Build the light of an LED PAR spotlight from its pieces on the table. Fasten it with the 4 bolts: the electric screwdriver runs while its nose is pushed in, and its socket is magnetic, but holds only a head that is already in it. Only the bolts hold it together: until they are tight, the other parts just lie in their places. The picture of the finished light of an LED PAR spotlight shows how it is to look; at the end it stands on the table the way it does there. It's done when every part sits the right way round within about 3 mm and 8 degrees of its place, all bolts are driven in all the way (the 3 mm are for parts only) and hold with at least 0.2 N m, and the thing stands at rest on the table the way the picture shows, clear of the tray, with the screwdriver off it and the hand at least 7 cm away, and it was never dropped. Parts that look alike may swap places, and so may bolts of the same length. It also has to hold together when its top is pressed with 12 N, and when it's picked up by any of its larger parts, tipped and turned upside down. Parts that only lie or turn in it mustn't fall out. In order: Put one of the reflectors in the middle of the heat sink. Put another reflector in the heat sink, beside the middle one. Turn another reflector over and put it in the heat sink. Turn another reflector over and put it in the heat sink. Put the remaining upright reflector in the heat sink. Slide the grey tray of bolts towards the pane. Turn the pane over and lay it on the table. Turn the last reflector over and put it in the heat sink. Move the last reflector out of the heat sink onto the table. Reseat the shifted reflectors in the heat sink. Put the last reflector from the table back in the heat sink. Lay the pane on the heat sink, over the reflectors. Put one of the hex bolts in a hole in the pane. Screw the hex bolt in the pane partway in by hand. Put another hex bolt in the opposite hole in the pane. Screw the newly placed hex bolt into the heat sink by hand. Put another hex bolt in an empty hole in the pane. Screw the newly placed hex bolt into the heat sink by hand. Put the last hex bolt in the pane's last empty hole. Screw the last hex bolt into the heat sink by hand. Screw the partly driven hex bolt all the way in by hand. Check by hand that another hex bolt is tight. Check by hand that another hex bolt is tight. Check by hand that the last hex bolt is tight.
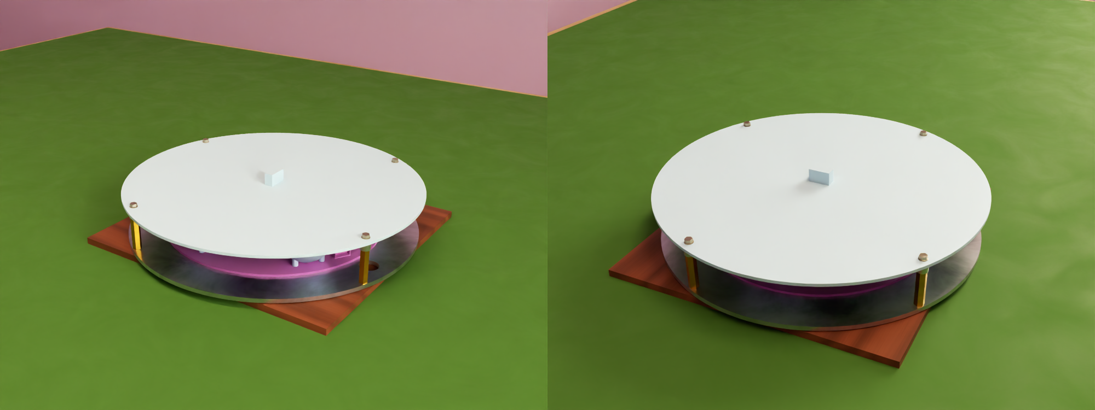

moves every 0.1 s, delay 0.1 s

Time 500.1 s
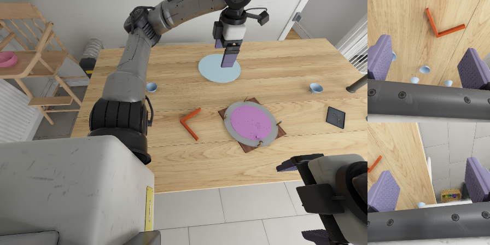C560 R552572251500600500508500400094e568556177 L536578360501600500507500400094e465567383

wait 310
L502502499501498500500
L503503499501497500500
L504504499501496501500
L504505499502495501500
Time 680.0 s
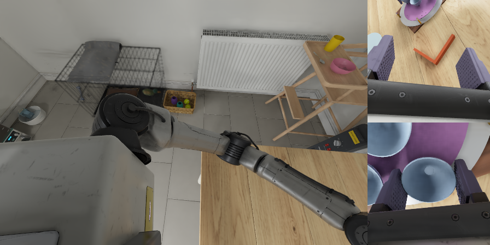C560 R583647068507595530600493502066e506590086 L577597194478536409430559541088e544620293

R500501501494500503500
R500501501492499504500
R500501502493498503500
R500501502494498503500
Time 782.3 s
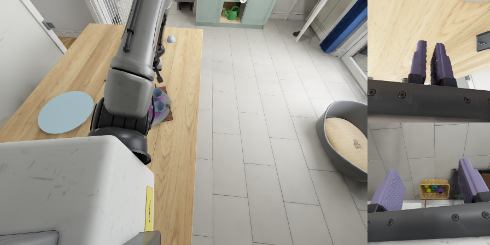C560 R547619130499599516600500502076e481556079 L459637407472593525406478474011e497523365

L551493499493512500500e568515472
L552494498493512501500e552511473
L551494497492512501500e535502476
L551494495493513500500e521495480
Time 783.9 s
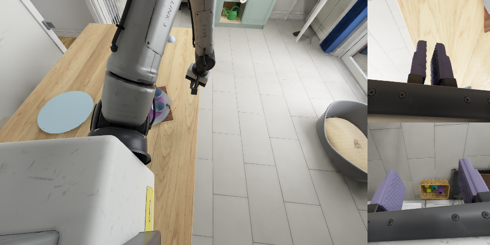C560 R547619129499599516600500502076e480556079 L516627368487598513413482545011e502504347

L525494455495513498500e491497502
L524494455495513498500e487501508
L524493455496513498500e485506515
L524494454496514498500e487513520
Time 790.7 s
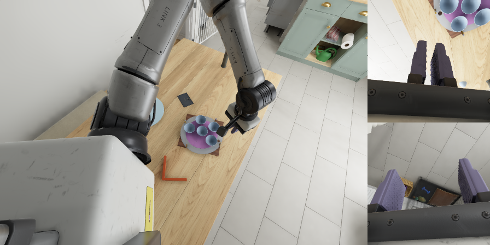C560 R547619129499599516600500502076e481556080 L547619310498600499453500588011e507520359

B482515586
B483517588
B485519589
B486520589
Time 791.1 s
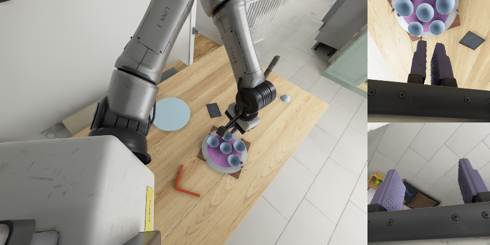C560 R547619130499599516600501502076e481556079 L547619310498600499453500588011e507520359

B486520590
B487521590
B489522589
B491522588
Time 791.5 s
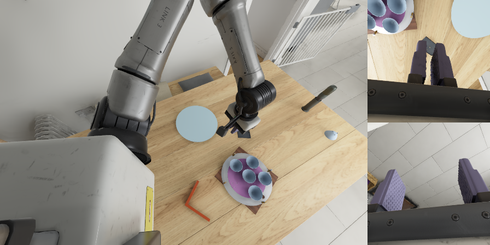C560 R547619130499599516600500502076e481556079 L547619310499600499453500588011e507520359

B493522587
B495522585
B496521583
B497520580
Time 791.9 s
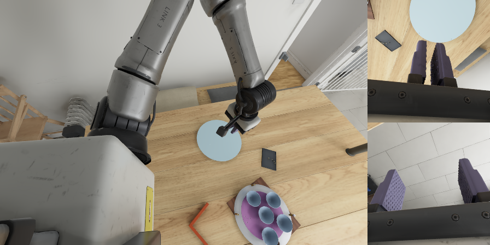C560 R547619130499599516600501502076e481556079 L547619310498600499453500588011e507520359

B498519577
B499518574
B501516570
B502514566
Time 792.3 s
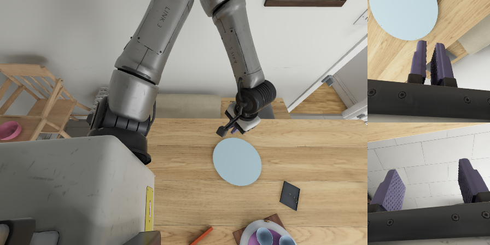C560 R547619130499599516600501502076e481556079 L547619310498600499453500588011e507520359

B502513561
B502512556
B502510551
B502508545
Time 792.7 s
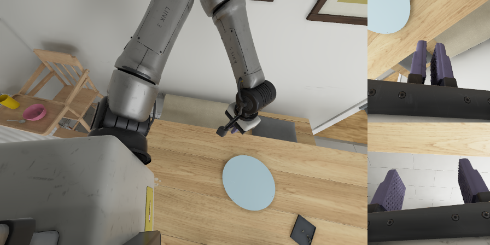C560 R547619130499599516600500502076e481556079 L547619310499600499453500588011e507520359

B502507540
B502506534
B502505528
B502503522
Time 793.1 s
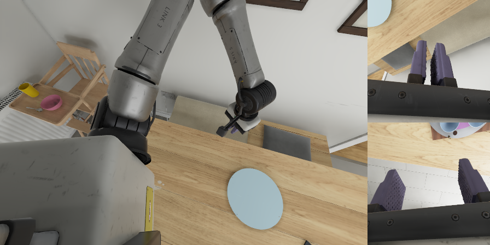C560 R547619130499599516600500502076e481556079 L547619310498600499453500588011e507520359

B501502516
B500501510
hold
hold
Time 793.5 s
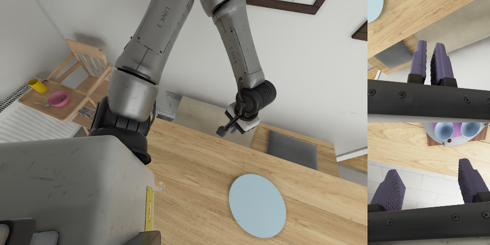C560 R547619130499599516600500502076e480556079 L547619310498600499453500588011e507520359

hold
hold
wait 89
R500501501500500500518 L500500500500500500489
R500504505503497499500 L502496504497497496500
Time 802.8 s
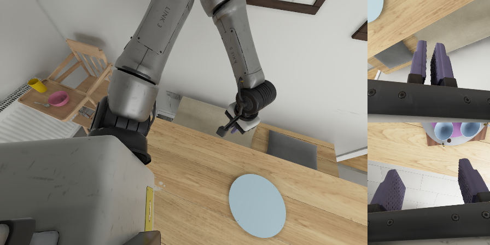C560 R547619130499599516600500502076e481556079 L547619310498600500453500588011e507520359

R501510510506494497500 L505492509494493492500
R500516517510491495500 L508487515489488487500
R500521522513488493500 L512485519486485483500
R501523527515487492500 L513484523484483481500
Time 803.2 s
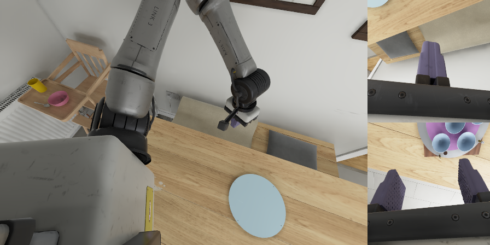C560 R547625136503596529599493514076e481557079 L550614316516598487442521579000e492526369

R503524529516486490500 L514485525483483481500
R505523529516488489500 L515488524483484482500
R505522529515490488500 L516493521483485483500e458548517
R506520530514491486500 L520500519482486484500
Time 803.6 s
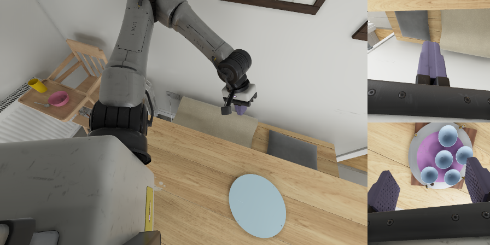C560 R549635148510586551592473527094e485564079 L557609325545584471435554555000e470547381

R506521533515491484500 L525507520480486484500
R506521535515493483500 L530517514480488486500
R507519534514495483500 L534526506483491490500
R508518533513497483500 L536533497486494494500e512599497
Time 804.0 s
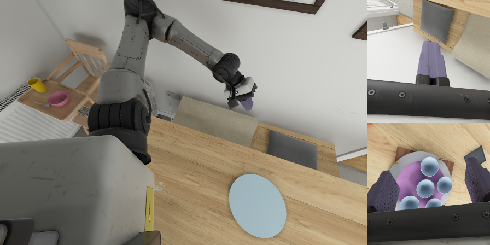C560 R552643162522569569580447528094e489575080 L569615330565564460441576526000e467568383

R509518533512499482500 L536535489490497497500
R509517533511501482500 L534533483494500500500
R508516532509503483500 L530532480497501502500
R507516529507503485500 L526529479499502503500
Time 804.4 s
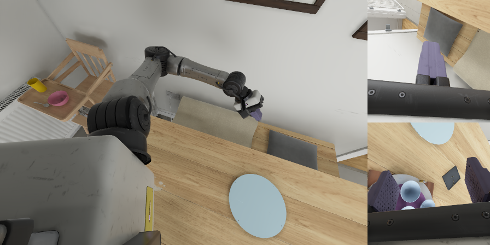C560 R556650176538551578563425518094e494590083 L583628324567559454442579516000e477602376

R505512524505503488500e497537511 L519522482500503503500
R503509518503503491500 L514516486501502503500
R501508515502504492500 L511513488501502502500
R502508514502504493500 L510513488501502502500
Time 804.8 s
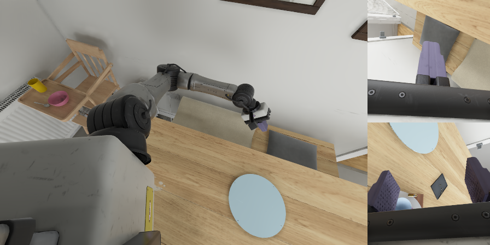C560 R557655184547540579552415511094e489607088 L590637317562561452439577519000e485613370

R503508516502504492500 L512514486501503503500
R504513524502506490500 L517521477502505505500
R502517531501509488500 L522526469504507506500
R500518535500511487500 L524528463506508507500
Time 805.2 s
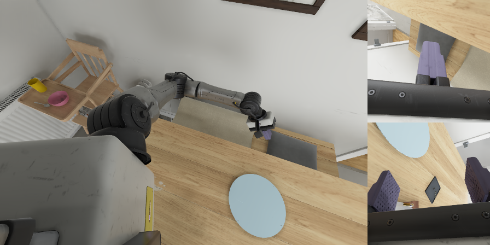C560 R558660194559530575541409505094e476630102 L597645308555566449436573526000e496620362

R499516535499511488500 L524527462508509507500
R497516536497511490500e450551580 L522527461510510508500
R495515536496511492500e449541588 L520526462512511509500
R492514537495511494500 L518524461514513510500
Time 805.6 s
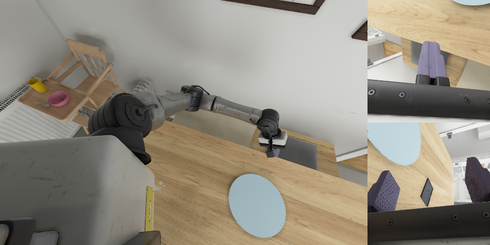C560 R557667208574523564527404503094e456651133 L606656292539579452434560544000e513624348

R491511535495511495500e456516588 L518521459516514510500
R490508531495510496500e460506583 L518516458520515511500
R489507528495508497500e467498572 L515511461522516512500
R492505522495506498500 L513504466522515512500
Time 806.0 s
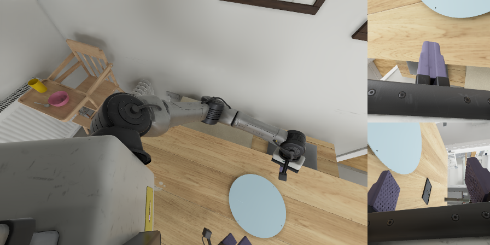C560 R553671222583522551522403507094e440655167 L612664276517594469439534571000e533620329

R495504516496504499500e484493542 L510500472521513510500
R495503512498503500500 L506498480517510508500
R496502509499502500500 L503498487512507506500
R497501507499502500500e494496516 L502498493508504504500
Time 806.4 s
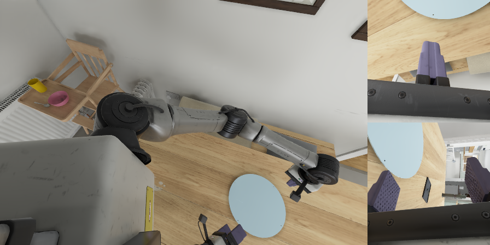C560 R551672227586524546522403510094e435653180 L615663267502600492448508585000e545613313

R499501505 L502499494505503502500
R499501504499501500500e496497512 L501500496504502501500
R499501502 L501501497503502501500
R499501502 L501500497502501501500
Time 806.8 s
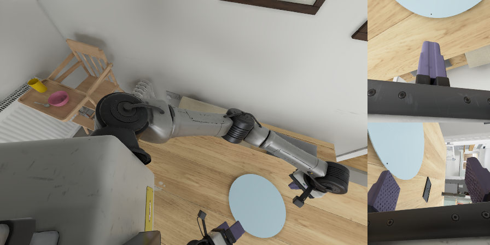C560 R550672229586524544522403511094e433651185 L616663265499600498451501587000e547611309

R499501502 L501499498501501501500
hold
hold
hold
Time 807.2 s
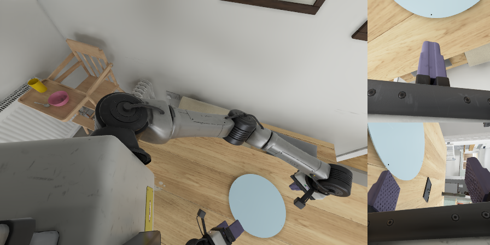C560 R550673229586524544522403511094e433651185 L616663265498600499452500588000e548610308

R500500500
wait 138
R501498501500500499500
R503493505501500497500
R506485511504499494500
R508476518507497491500e513507493
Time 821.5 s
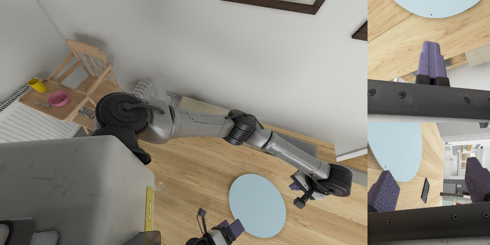C560 R551670232587520545517402509094e434652185 L616663265498600499452500588000e548610308

R510467523510495488500
R509460527512495486500
R507457528514494485500
R503456528515494486500
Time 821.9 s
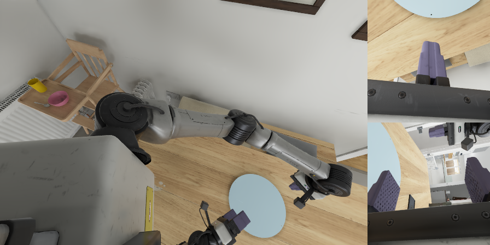C560 R555654242585495552498400493094e445657178 L616663265498600499452500588000e548610308

R500459526515494488500e540512475
R496464524515494491500
R494474520513494494500e552508466
R494484515511495498500e556505464
